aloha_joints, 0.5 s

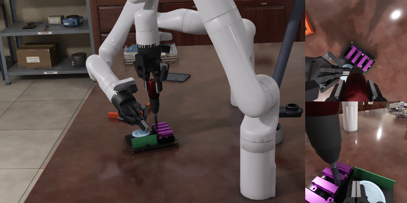R joints -12 79 -55 80 -1 63 114, 411 14 826, -60 64 -47, 72 69 1, 0. L joints 27 26 -24 95 9 61 -110, 369 13 969, -4 -4 -100, -84 54 1, 37. Camera 175 1571 1524, 12 -92 -36, -99 -10 -7
[0.474, 0.451, -0.418, 1.658, 0.149, 1.069, -1.922, 0.44, -0.201, 1.384, -0.964, 1.396, -0.024, 1.092, 1.981, 0.00]

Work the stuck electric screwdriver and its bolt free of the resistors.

[0.477, 0.431, -0.423, 1.624, 0.144, 1.113, -1.921, 0.32, -0.193, 1.391, -0.941, 1.401, -0.004, 1.063, 1.980, 0.00]
